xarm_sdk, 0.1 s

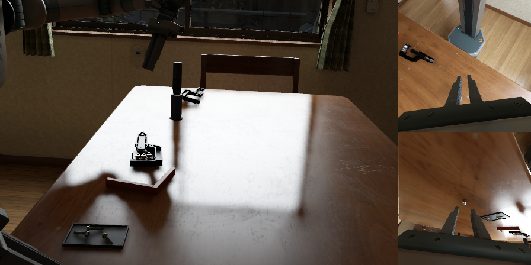R 519 -653 50, 59 41 -69, -57 82 0, 36. L 510 363 189, -30 -26 -92, -67 75 0, 18. Base. Camera 748 -1251 490, -3 95 -31, 100 5 4
right.set_servo_cartesian([518.6, -652.9, 50.2, 179.9, 46.0, -145.3])
right.set_gripper_position(241)
left.set_servo_cartesian([510.0, 362.9, 188.6, 179.8, -23.4, -138.2])
left.set_gripper_position(119)
base.move(0.0, 0.0, 0.0)

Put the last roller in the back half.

right.set_servo_cartesian([519.4, -653.5, 37.8, 180.1, 45.9, -145.2])
left.set_servo_cartesian([509.8, 363.2, 188.7, 179.8, -23.5, -138.2])
